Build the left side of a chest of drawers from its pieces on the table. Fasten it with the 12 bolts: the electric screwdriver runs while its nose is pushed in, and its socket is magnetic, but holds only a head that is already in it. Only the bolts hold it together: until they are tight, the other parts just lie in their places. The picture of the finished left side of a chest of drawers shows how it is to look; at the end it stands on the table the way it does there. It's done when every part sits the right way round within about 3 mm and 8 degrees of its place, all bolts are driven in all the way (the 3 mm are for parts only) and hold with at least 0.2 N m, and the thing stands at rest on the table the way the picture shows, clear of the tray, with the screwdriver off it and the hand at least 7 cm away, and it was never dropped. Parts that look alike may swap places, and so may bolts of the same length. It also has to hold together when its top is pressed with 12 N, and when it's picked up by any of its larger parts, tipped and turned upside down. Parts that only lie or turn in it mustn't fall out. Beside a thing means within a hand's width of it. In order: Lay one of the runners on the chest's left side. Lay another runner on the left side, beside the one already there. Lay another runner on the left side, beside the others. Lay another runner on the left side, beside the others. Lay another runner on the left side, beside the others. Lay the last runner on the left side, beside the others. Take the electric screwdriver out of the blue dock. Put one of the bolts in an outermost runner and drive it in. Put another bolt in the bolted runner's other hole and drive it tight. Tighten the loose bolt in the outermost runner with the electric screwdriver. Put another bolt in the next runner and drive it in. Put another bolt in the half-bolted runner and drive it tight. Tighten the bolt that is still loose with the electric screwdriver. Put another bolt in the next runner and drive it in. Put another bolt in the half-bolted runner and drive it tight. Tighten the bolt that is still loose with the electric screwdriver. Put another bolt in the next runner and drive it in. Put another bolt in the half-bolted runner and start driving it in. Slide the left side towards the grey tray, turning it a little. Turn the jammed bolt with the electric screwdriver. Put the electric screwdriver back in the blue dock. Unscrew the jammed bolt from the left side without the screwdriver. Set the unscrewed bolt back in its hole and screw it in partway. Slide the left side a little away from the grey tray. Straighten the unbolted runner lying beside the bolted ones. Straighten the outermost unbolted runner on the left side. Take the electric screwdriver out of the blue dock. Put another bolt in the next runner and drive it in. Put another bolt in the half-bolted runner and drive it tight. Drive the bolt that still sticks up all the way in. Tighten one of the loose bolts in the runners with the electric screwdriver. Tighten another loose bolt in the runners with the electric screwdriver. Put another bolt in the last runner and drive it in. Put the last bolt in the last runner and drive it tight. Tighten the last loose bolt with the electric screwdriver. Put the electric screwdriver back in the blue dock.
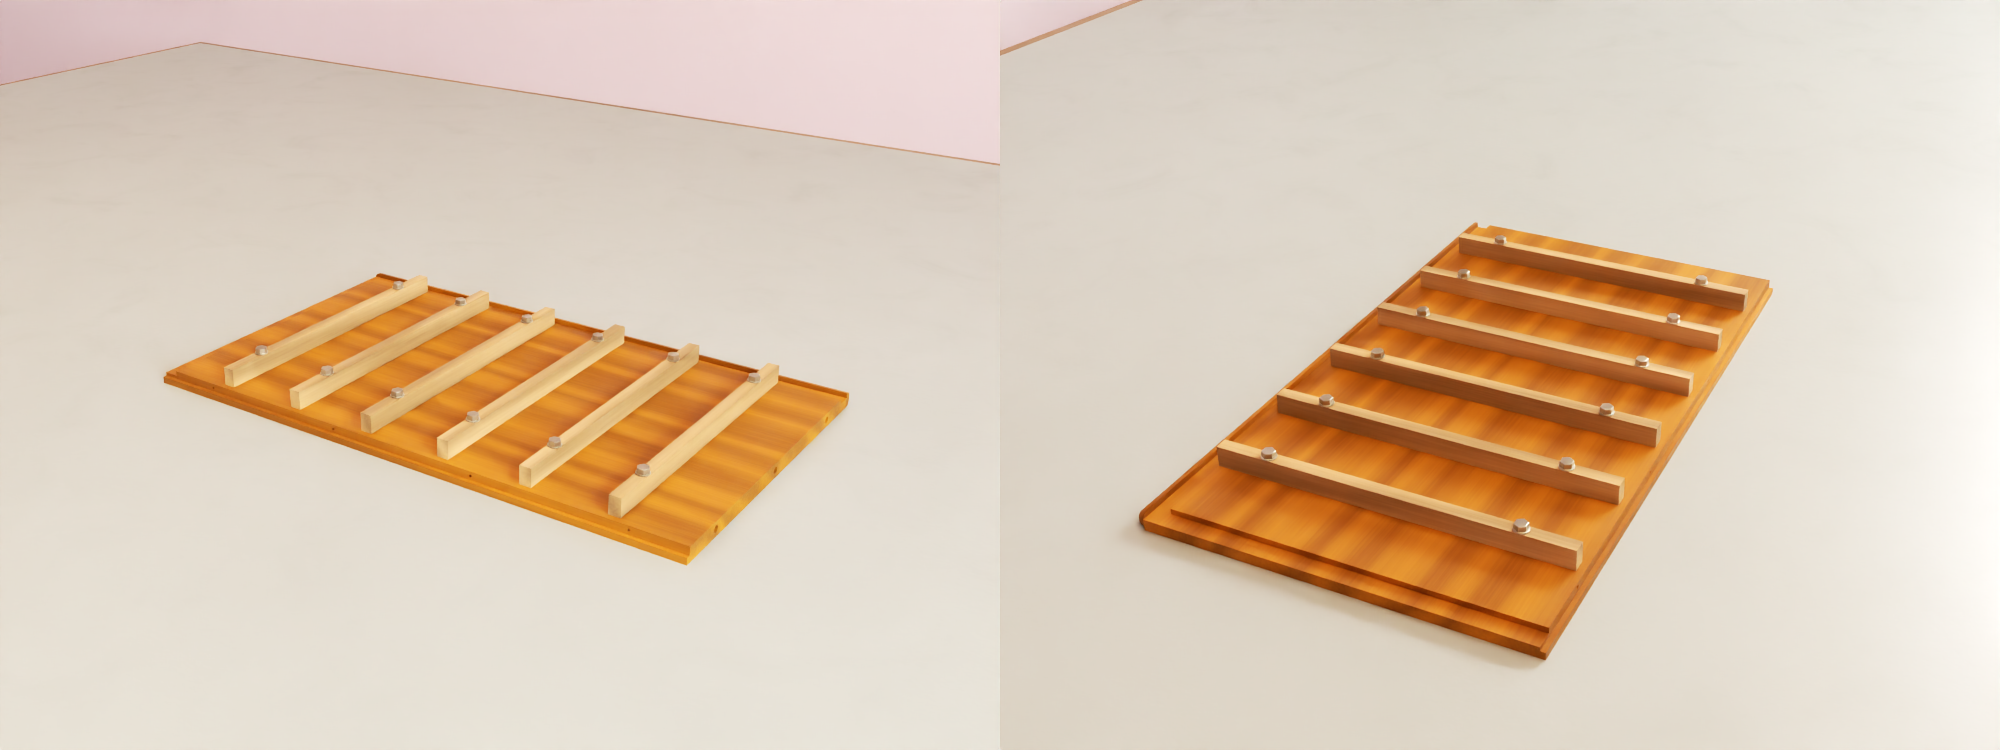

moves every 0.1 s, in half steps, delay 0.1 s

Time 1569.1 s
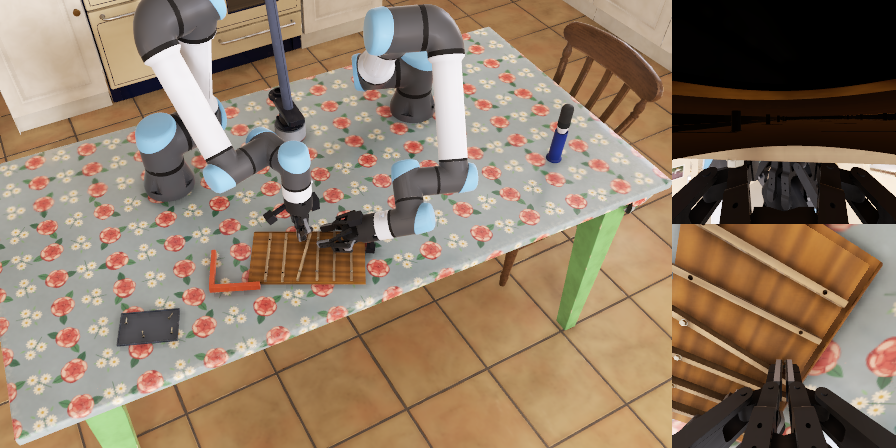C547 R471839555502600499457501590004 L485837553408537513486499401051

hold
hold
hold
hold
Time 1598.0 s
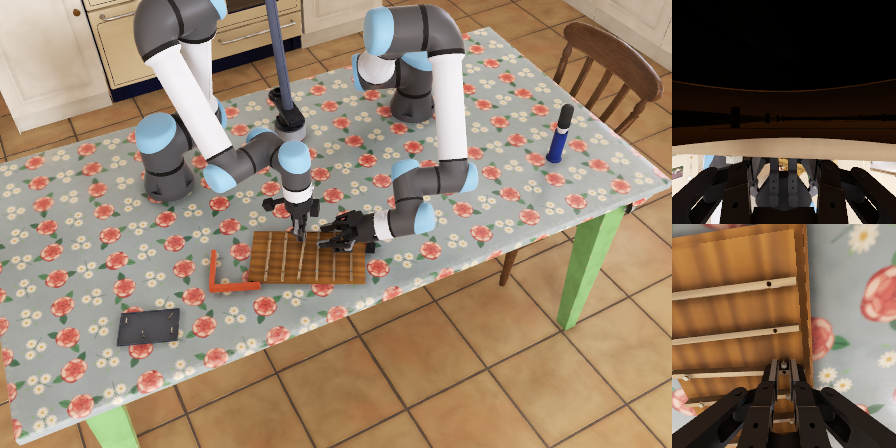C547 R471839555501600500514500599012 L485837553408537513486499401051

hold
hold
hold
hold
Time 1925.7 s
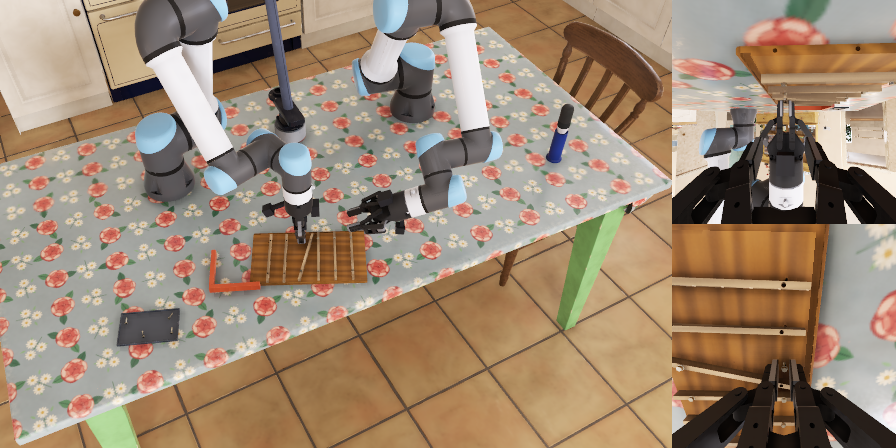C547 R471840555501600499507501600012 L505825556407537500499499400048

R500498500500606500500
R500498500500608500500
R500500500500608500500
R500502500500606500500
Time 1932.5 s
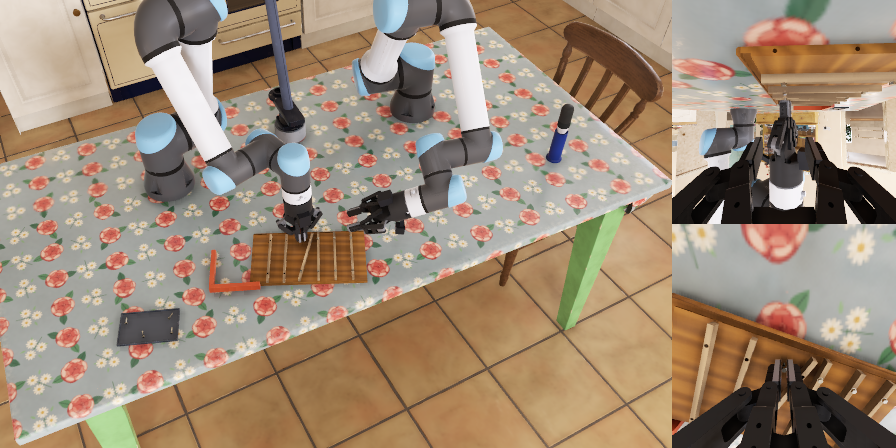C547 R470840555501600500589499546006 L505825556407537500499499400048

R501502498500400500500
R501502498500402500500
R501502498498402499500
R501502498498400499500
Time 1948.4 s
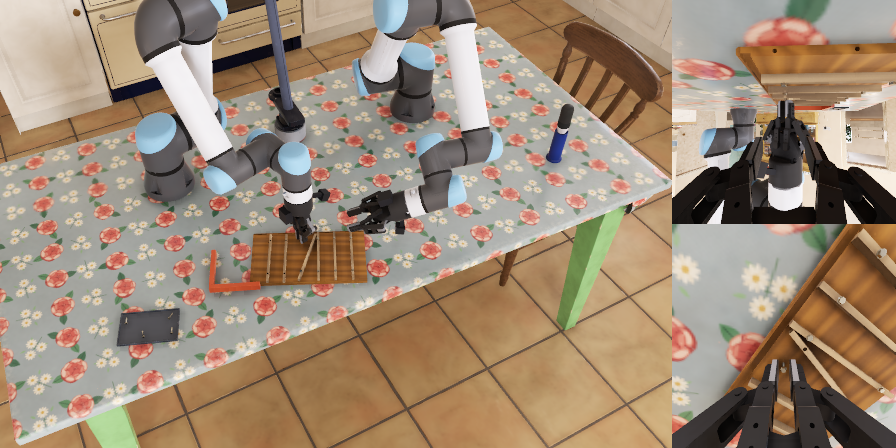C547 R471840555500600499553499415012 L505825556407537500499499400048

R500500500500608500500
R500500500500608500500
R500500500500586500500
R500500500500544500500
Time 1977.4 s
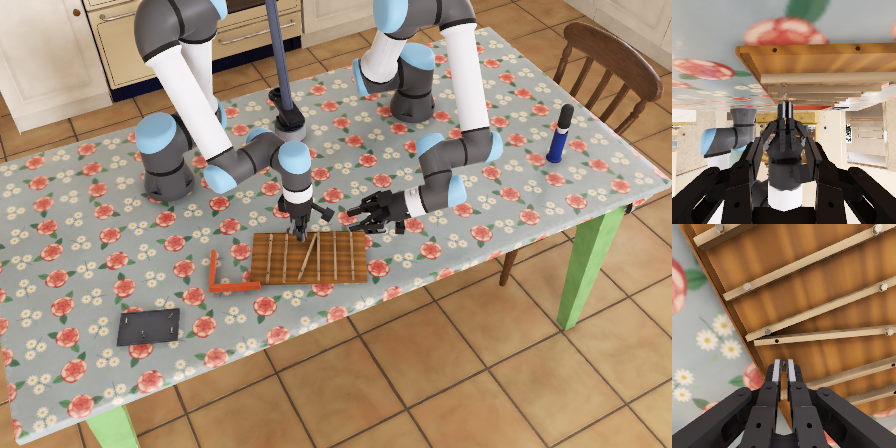C547 R471840555500600499465499406006 L505825556407537500499499400048

hold
hold
hold
hold
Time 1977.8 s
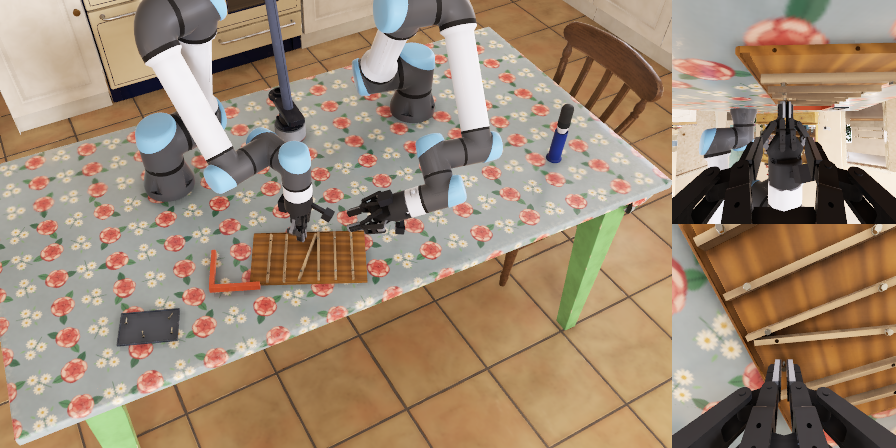C547 R471840555500600499465499406006 L505825556407537500499499400048

hold
hold
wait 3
R500500500500474500500
R500500500500432500500
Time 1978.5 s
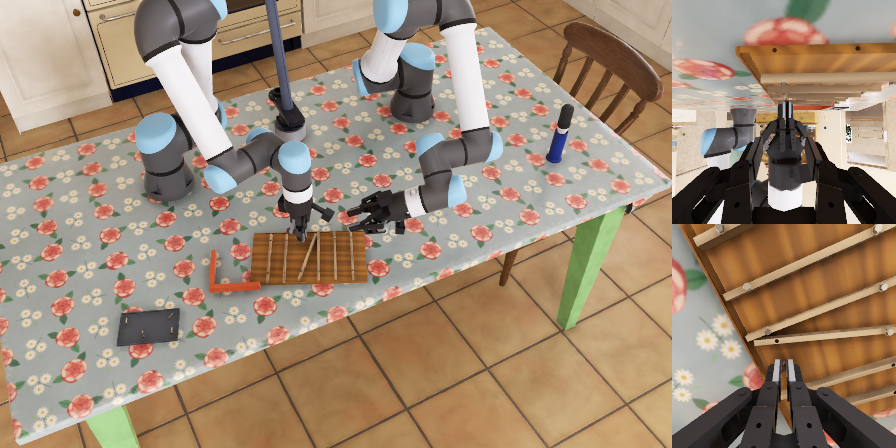C547 R471840555500600499465499406006 L505825556407537500499499400048

R500500500500408500500
R500500500500402500500
R500500500500400500500
R500500500500400500500
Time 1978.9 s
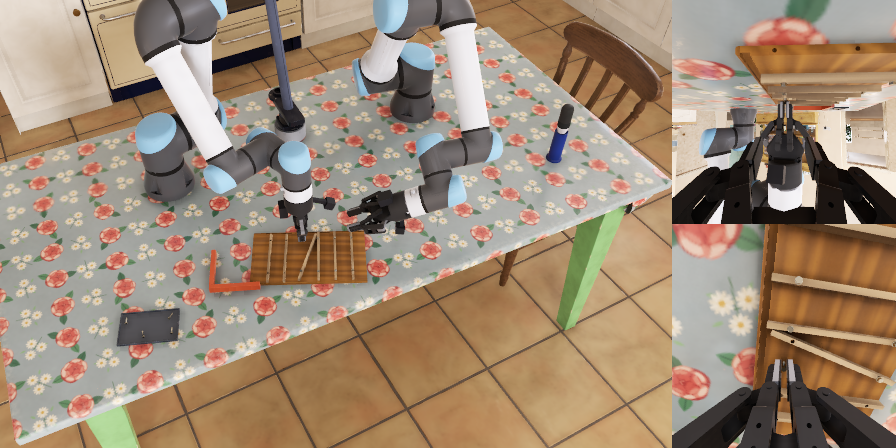C547 R471839555500600499526499403006 L505825556407537500499499400048

R500500500500402500500
R500500500500400500500
R500500500500402500500
R500500500500400500500
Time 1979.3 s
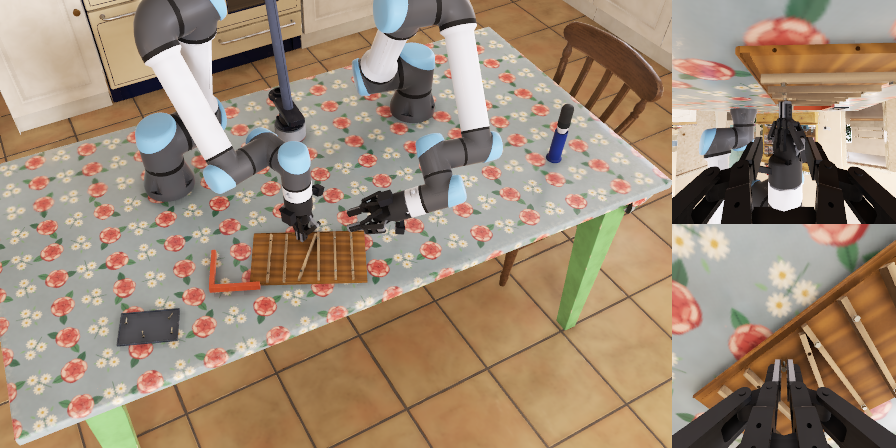C547 R471839555501600499585499448006 L505825556407537500499499400048

R500500500500402500500
R502500501500400500500
R503500499500402500500
R503500499500400500500
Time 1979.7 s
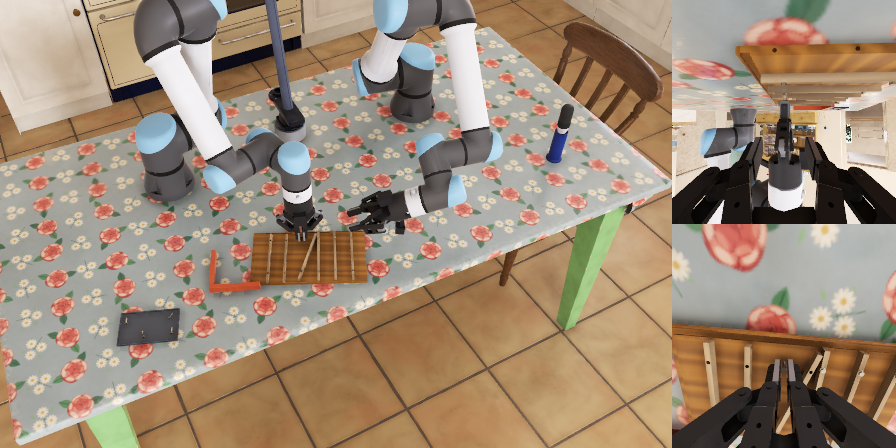C547 R471839555501600499598499521006 L505825556407537500499499400048

R500500500500400500500
R500500500498400499500
R500500500500402500500
R500500500500400500500
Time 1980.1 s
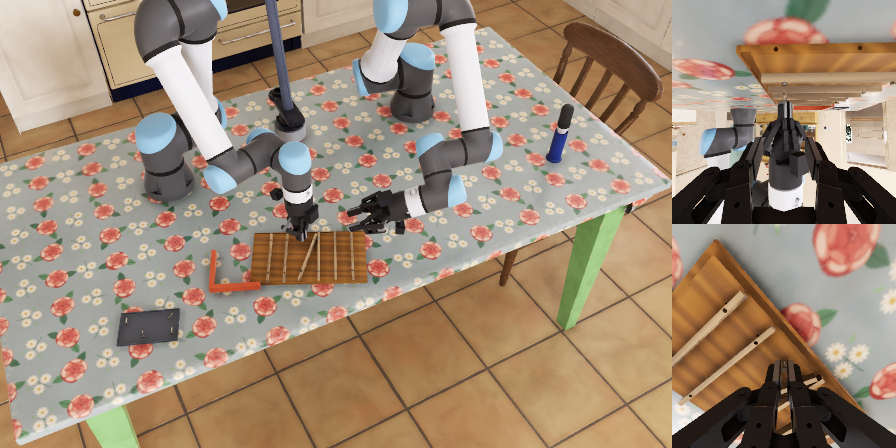C547 R471839555501600499556500583006 L505825556407537500499499400048

R500500500500400500500
R500500500500400500500
R500500500500402500500
R500500500500400500500
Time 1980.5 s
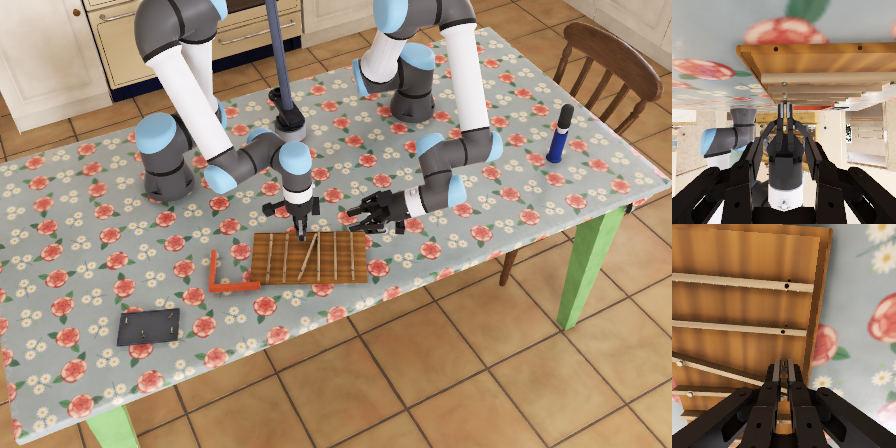C547 R471839555501600500484500599006 L505825556407537500499499400048

R500500500500400500500
R500500500500402500500
R500500500500402500500
R500500500500400500500
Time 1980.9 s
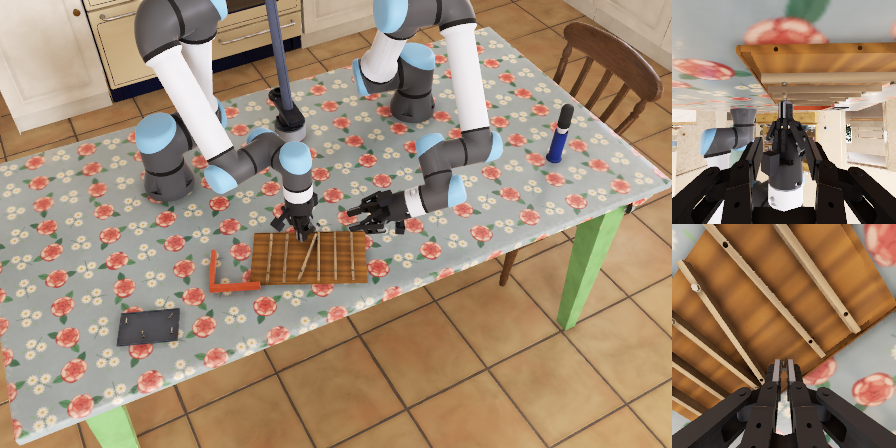C547 R471839555500600500420500560006 L505825556407537500499499400048

R500500500500402500500
R499500502500400500500
R499500502500426500500
R500500500500468500500
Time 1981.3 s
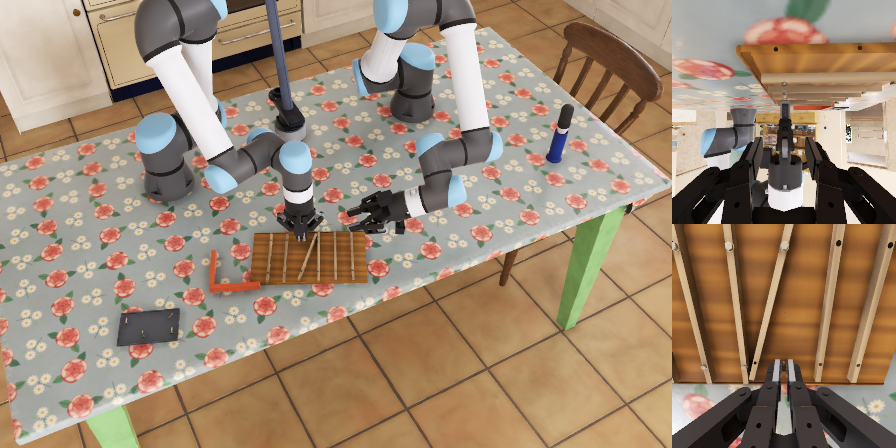C547 R471839555500600499401500489006 L505825556407537500499499400048

R500500500
hold
hold
hold
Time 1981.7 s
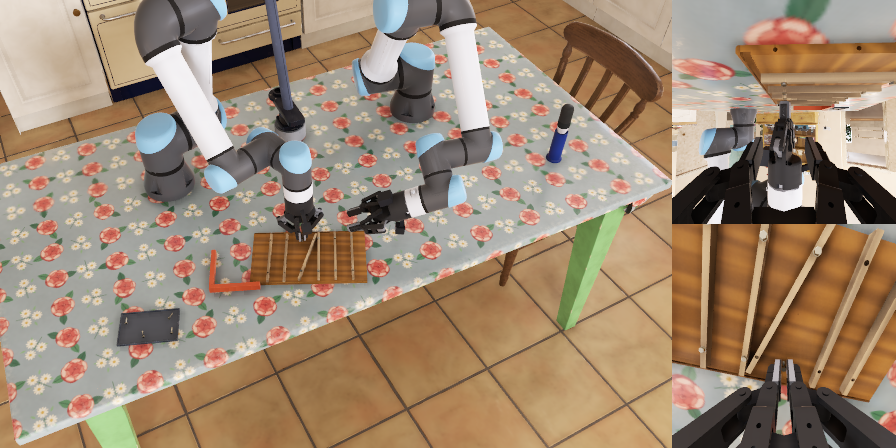C547 R471839555500600499403500475006 L505825556407537500499499400048

hold
hold
hold
hold
R500500500500500500514
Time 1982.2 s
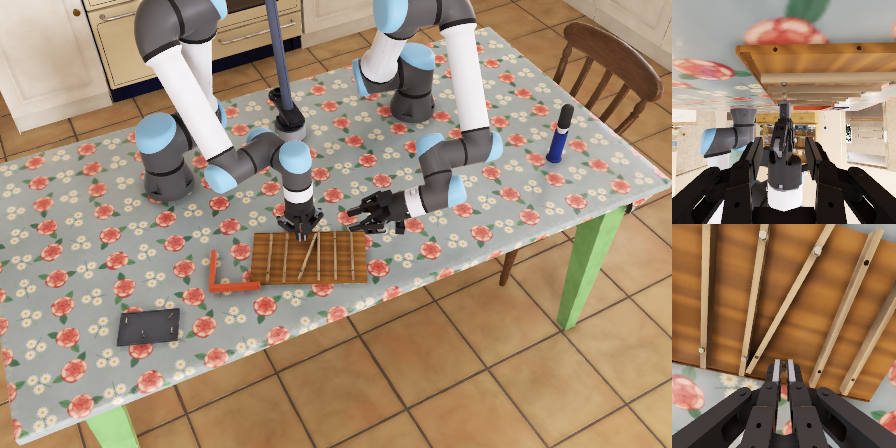C547 R471839555500600499403500475006 L505825556407537500499499400048

R500500500500500500506
hold
hold
hold
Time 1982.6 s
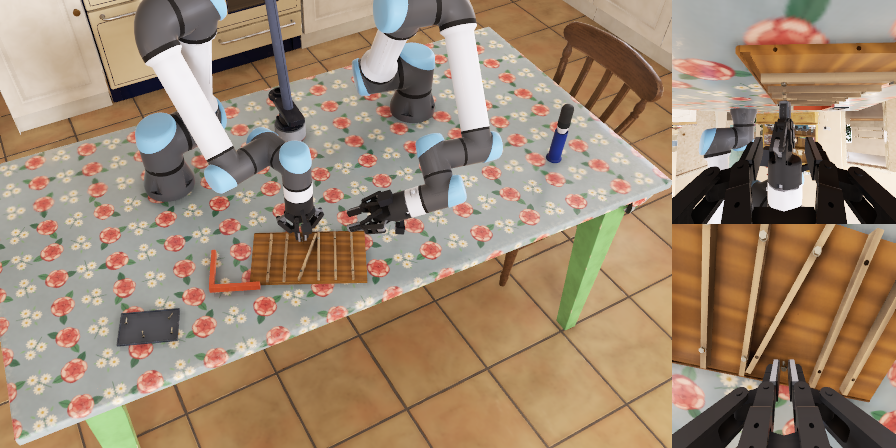C547 R471839555500600499403500475012 L505825556407537500499499400048

hold
R500500500500514500500
R500500500500554500500
R500500500500590500500
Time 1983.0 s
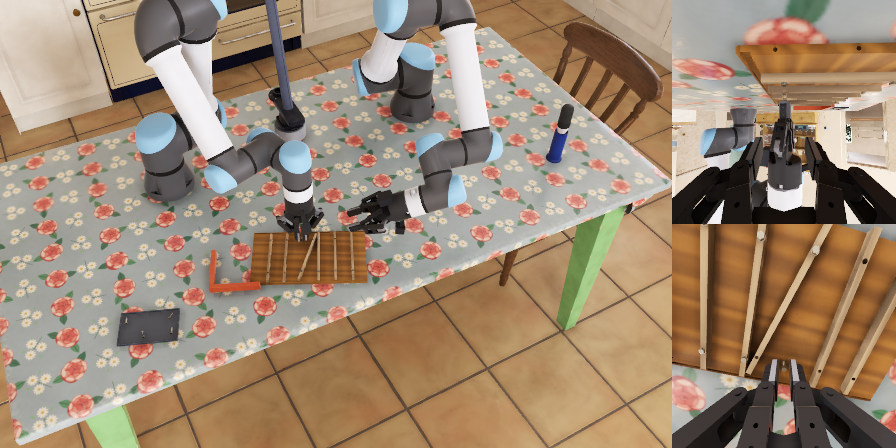C547 R471839555500600499402500479012 L505825556407537500499499400048

R498500499500606500500
R498500499500608500500
R500500500500606500500
R502500501500608500500
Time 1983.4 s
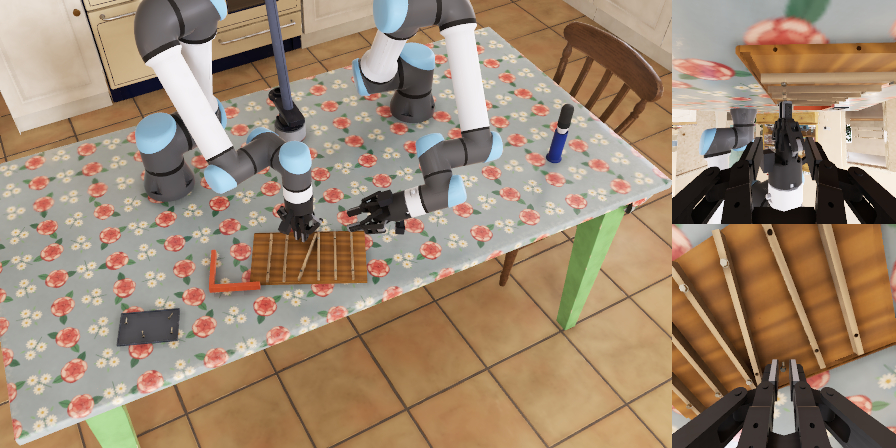C547 R470839555500600499414501551012 L505825556407537500499499400048

R500500500500606500500
R500500500500606500500
R500500500500608500500
R500500500500608500500
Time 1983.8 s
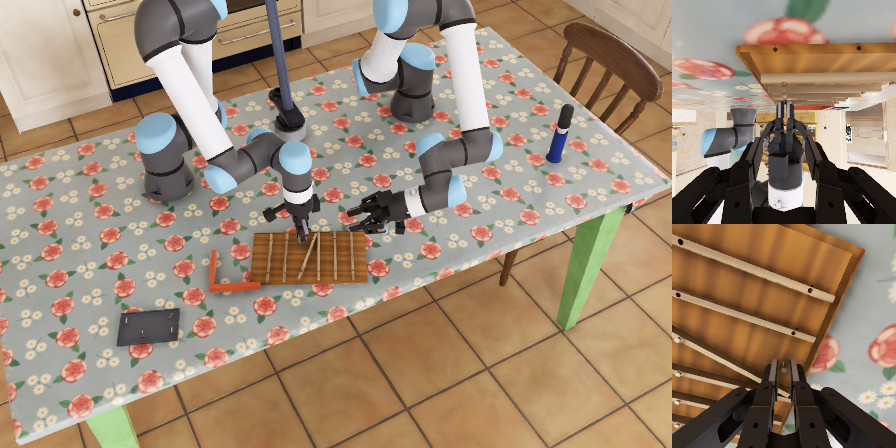C547 R471839555500600500479501598012 L505825556407537500499499400048

R500500500500606500500
R500500500500606500500
R500500500500606500500
R500500500500606500500
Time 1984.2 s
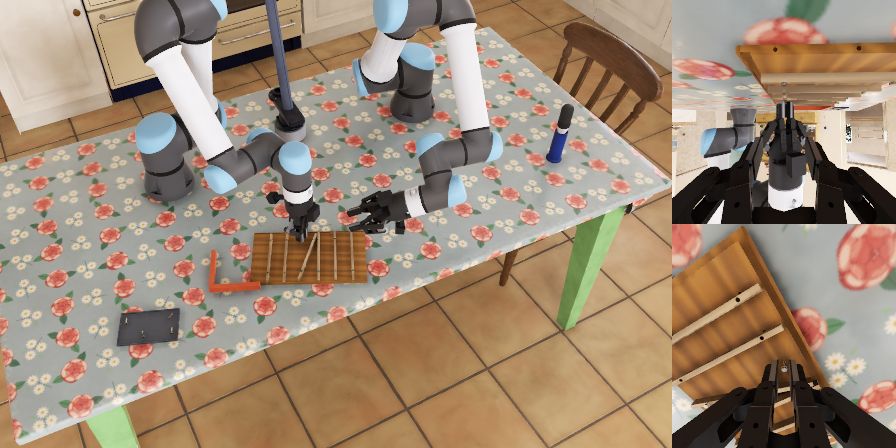C547 R471839555500600500557500582012 L505825556407537500499499400048

R500500500500608500500
R500500500500608500500
R500500500500608500500
R500500500500608500500
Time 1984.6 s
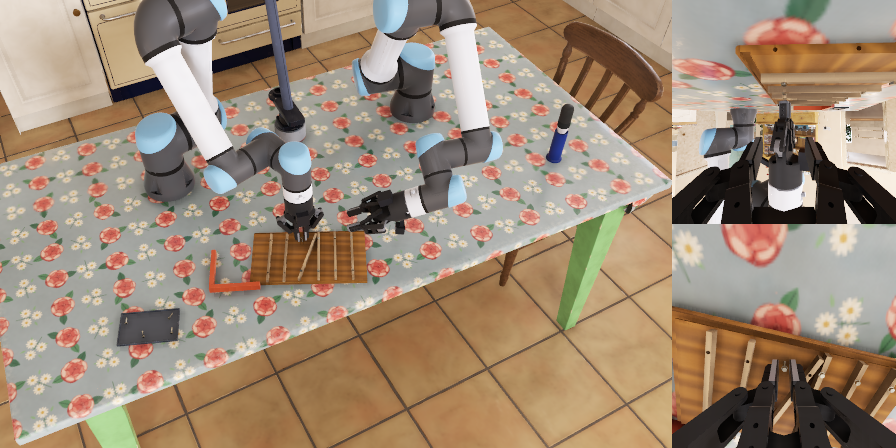C547 R471840555500600500599500515012 L505825556407537500499499400048

R500500500498608499500
R500500500498606499500
R500500500500606500500
R500500500500606500500
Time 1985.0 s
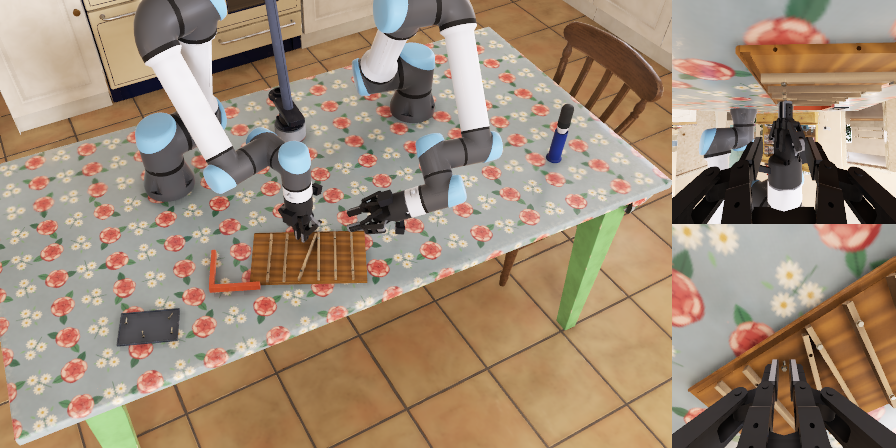C547 R471839555500600499578499438012 L505825556407537500499499400048

R500500500500608500500
R500500500500608500500
R500500500500608500500
R500500500500594500500
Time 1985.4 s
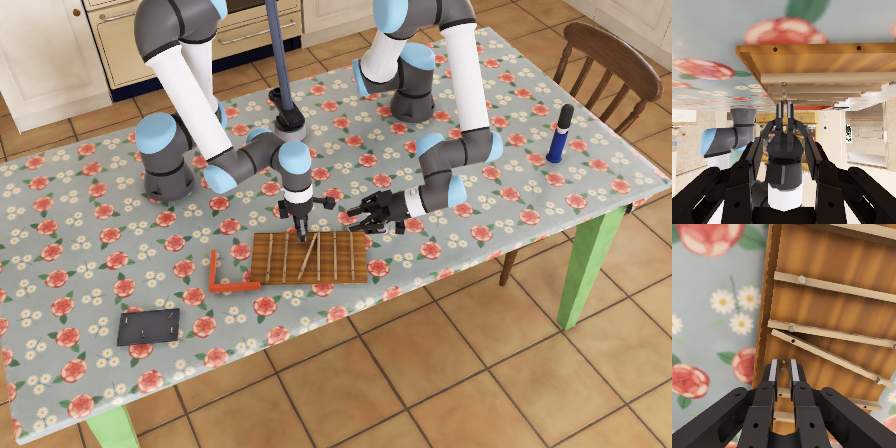C547 R471840555500600499508499400012 L505825556407537500499499400048

R500500500500552500500
hold
R500500500500502500500
hold
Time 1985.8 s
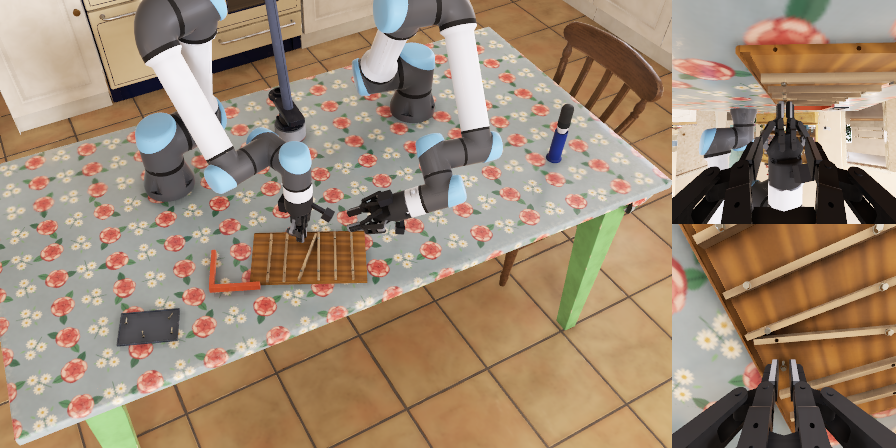C547 R471840555500600500465500406012 L505825556407537500499499400048

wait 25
R500500500500500500488
hold
hold
hold
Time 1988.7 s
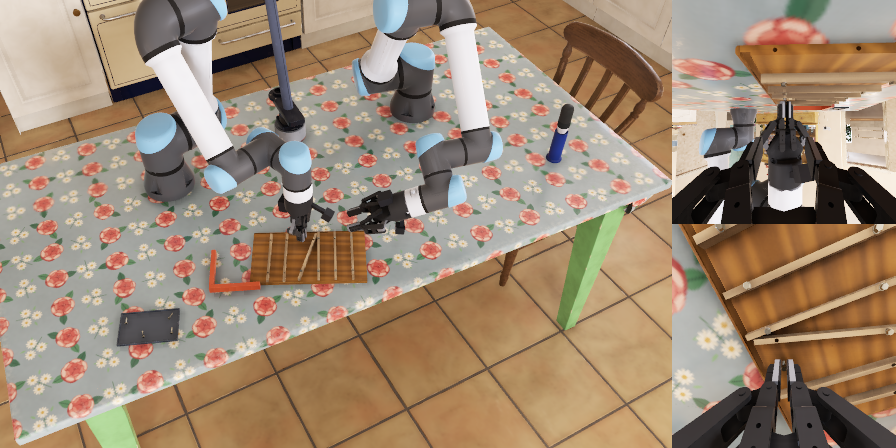C547 R471840555500600500465500406006 L505825556407537500499499400048

hold
hold
hold
hold
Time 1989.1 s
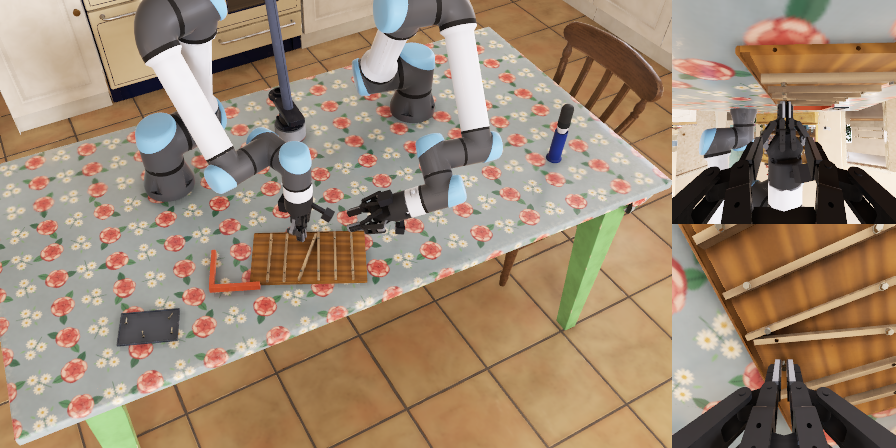C547 R471840555500600500465500406006 L505825556407537500499499400048

hold
hold
hold
hold
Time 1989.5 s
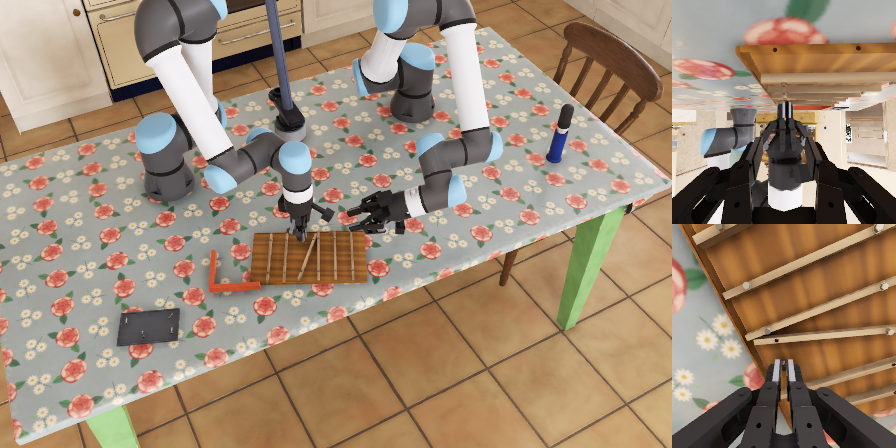C547 R471840555500600500465500406006 L505825556407537500499499400048

R500500500500498500500
R500500500500470500500
R500500500500430500500
R500500500500406500500
